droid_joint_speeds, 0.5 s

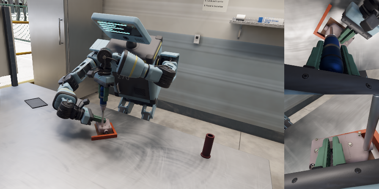R joints 93 15 -69 58 -52 89 -94, 498 11 52, -59 72 -37, 77 64 1, 7. L joints 123 12 -74 78 88 -106 -143, 554 35 212, 1 -1 -100, -49 -87 0, 33. Torso joints 343. Base. Camera 1410 498 603, -90 -28 -35, -33 94 10

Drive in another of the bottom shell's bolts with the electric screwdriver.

[0.00, 0.00, 0.00, 0.00, 0.00, 0.00, 0.00, 1.00, -0.01, 0.00, 0.00, 0.01, -0.01, 0.01, 0.00, 1.00, 0.000, 0.000, 0.000, 0.000]
